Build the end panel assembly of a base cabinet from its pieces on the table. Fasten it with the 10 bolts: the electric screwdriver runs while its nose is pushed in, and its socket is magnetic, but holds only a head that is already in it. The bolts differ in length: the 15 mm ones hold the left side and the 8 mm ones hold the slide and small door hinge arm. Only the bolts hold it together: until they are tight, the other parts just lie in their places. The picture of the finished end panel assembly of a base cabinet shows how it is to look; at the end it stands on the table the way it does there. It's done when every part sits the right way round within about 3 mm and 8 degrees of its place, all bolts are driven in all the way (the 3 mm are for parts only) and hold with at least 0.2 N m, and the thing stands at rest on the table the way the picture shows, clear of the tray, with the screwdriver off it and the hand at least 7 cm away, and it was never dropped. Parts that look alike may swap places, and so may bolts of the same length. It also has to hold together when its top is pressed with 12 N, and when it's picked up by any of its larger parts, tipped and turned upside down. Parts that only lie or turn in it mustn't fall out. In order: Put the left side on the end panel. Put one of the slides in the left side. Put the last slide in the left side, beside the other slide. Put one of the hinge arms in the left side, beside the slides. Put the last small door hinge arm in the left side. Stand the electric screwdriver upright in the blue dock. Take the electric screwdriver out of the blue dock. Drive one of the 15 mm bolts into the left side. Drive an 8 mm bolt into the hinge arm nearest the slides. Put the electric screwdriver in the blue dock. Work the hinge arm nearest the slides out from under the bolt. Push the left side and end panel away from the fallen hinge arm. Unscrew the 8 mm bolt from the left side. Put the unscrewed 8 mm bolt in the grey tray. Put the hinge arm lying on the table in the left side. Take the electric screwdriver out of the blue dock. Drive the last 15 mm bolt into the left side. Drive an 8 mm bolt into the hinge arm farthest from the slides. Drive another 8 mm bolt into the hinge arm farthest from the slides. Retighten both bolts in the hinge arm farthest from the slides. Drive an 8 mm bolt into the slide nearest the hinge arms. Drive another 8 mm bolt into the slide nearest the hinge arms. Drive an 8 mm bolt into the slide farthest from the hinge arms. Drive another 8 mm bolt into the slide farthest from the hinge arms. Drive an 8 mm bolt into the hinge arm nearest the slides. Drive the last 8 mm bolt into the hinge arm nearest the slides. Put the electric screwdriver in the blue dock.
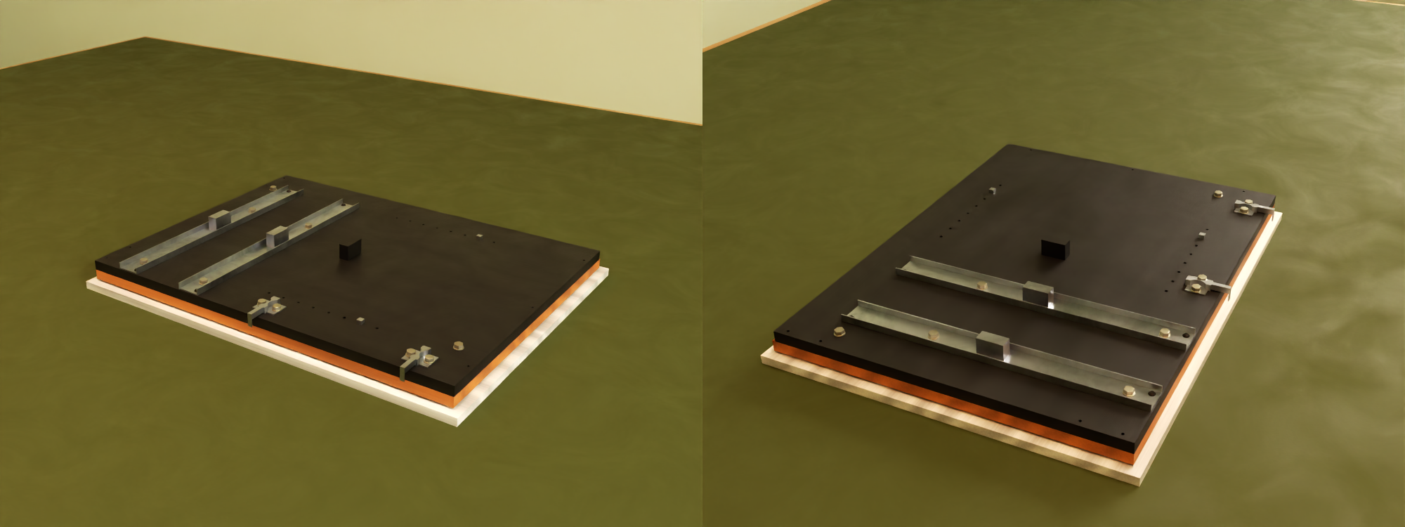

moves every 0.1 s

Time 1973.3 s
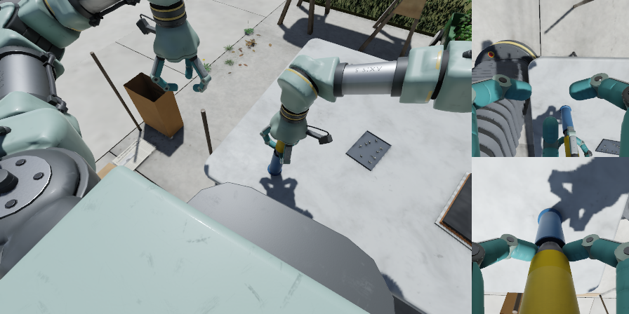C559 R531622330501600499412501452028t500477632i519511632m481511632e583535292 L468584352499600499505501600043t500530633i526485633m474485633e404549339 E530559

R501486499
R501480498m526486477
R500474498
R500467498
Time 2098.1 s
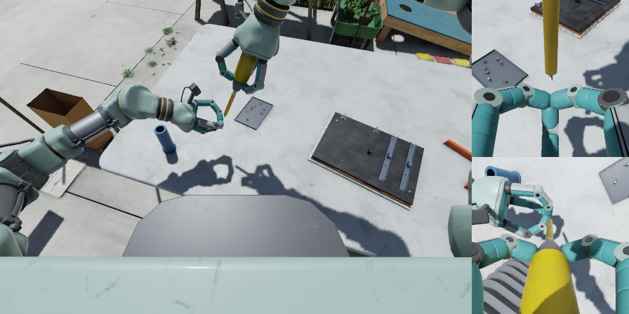C559 R502583352466594497594533494028t500477631i519511632m481511632e584524318 L490618350586548515538457418000t500507633i507496633m494496633e389593292 E500559

Rt501521485
hold
Rt501520486
Rt501520486
hold
Rt501521485
Rt501521485
hold
Rt501520486
Rt501520486
hold
Rt501521485
Rt501521485
hold
Rt501520486
Rt501520486
hold
Rt501521485
Rt501521485
hold
Rt501520486
Rt501520486m521486484
Rt501521486
Rt501521485
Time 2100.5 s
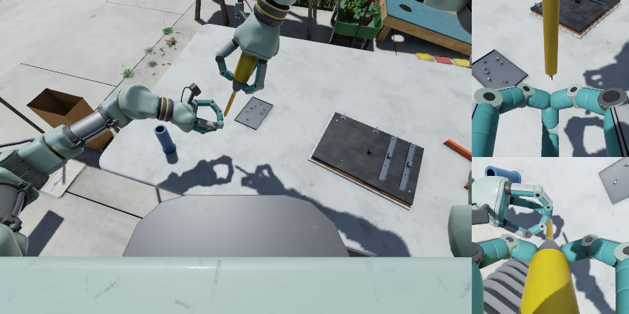C559 R502583352466594497594533494028t500477632i519511632m481511632e584524318 L490618350586548515538457418000t500507633i507496633m494496633e389593292 E500559

Rt501521485i474482473
Rt501520486
Rt501520486
Rt501520486i474482474
Rt501521486
Rt501521486
Rt501521486
Rt501520486
Rt501520486
Rt501521485
Rt501521485i474482473
Rt501521485
Rt501520486 L499498498t500493495i490506493m509505493
Rt501520486i474482474 L496497498t500486489i482510483m517510484
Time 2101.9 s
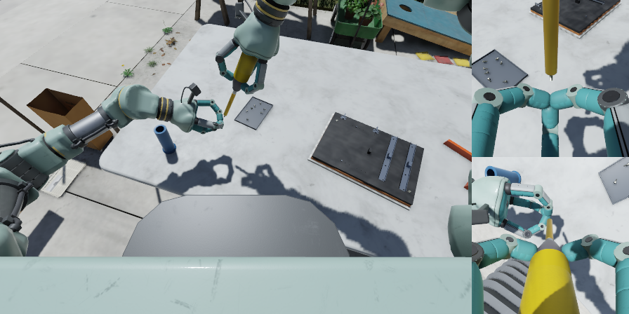C559 R502583352466594497594533494028t500477632i519510632m481511632e584524318 L490618350586548515538457418000t500507633i507496633m494496632e389593292 E500559

Rt501520486 L491495497t500489491i485509486m514508487
R502498499500501500500t501521485 L484493496t500495495i492504493m507505493
R507499500499505499500t501521485i474481473 L476490493499500501500t500508500i505496500m494497500
R514501502497510498500t501521485 L468487491499499503500t500518501i516490501m484491501
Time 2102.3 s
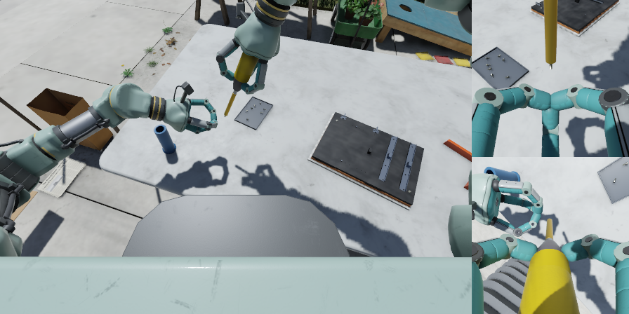C559 R503584352467594497594533492028t500477631i519510632m481511632e584524318 L485616349586548515538457418001t500509631i507496631m493496631e386591290 E500559

R525503506494518497500t501520486i474482474 L461483487497499507500t500522502i520488501m480488501
R535505509491527496500t501520486 L455481485495498511500t500518502
R547508513489536494500t501520486 L450481481493497516500m491495501
R556510516488543493500t501521485 L446483478490495521500
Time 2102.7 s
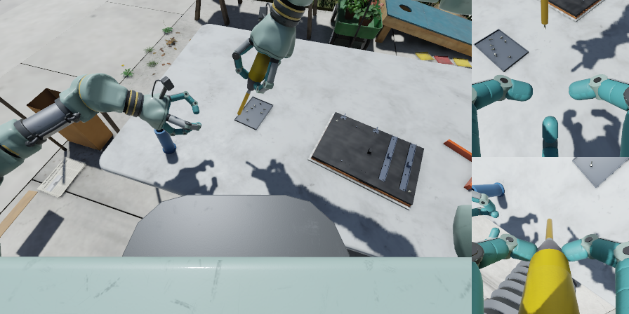C559 R512585354469595497591528469028t500477632i519510632m481510632e589525316 L473612346581556514543458420041t500530634i525486632m475486632e377583286 E500559

R562512519487547492500t501521485 L443486476489494525500t500501499
R565513520487550492500t501521485 L440489475488493528500
R566514520487551492500t501520486 L439492474488492529500t500499499
R567513520488552492500t501520486 L439493474488491530500
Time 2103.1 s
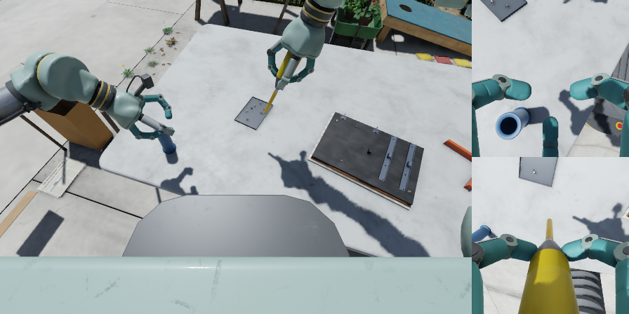C559 R530590361476597498565514425028t500477632i519510632m481510632e596526313 L455609339562577511559463428044t500530633i526485633m474485633e369570281 E500559

R567513520489552492500t501521486 L439494474489491530500
R567513519490552491500t501521485i474481473 L439494473490490530500
R567513519492552491500t501521485 L439494473491490530500
R566514517492553491500t501520486i474482474 L440494474491490530500
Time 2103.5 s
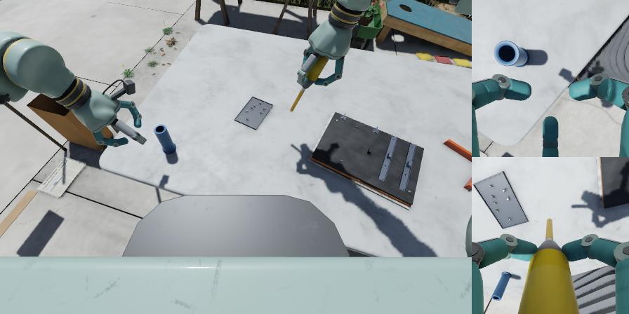C559 R551595367483599497517500401028t500477632i519510632m481510632e601528311 L435609331535593507575477438043t500530633i526485633m474485633e365560277 E500559

R567514517494553492500t501520486 L445495476492491528500
R568514517494553492500t501520486m521487484 L451495479493492525500
R568513517495553492500t501521486i474481473 L462496483495494520500
R567512518496553492500 L472497487496495515500
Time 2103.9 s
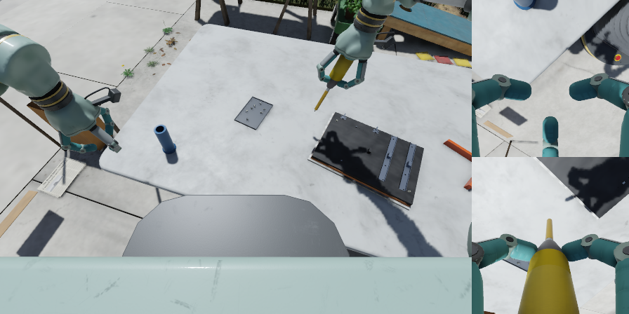C559 R574600373491600498456494411028t500477632i519510632m481510632e605530309 L418608324506600502585495447043t500530633i526485633m474485633e363554274 E500559

R565512518497552492500 L483498491
R561513517498550492500t501520486i474482474 L491499494
R554515514499544493500t501520486
R545517512500537494500t501520485 L499499498500500501500
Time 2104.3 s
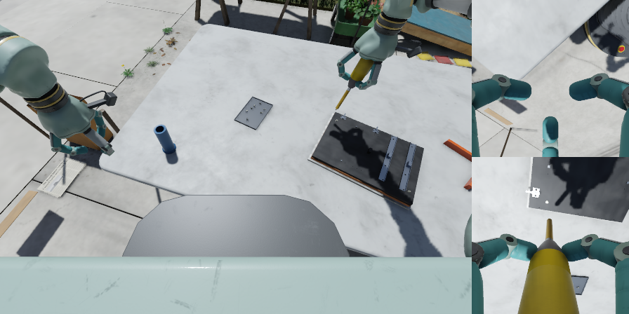C559 R592605379497600498417497444028t500477632i518510632m481510632e605534310 L414608322501600500586499449043t500530633i526485633m474485633e363553274 E500559

R533518508500527495500t501521485i473481473
R523517505500518497500t501521485
R513514502500510498500t501520486i474482474
R506510500t501520486i475482475
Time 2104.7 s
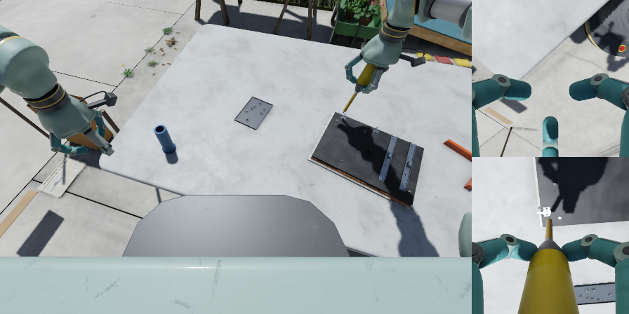C559 R599610381500600498408499461028t500477632i518510632m481510632e603539312 L414608322500600500586500449043t500530633i526485633m474485633e363553274 E500559

Rt501520486
R500501499i474482474
Rt501521485
hold
Rt501520486
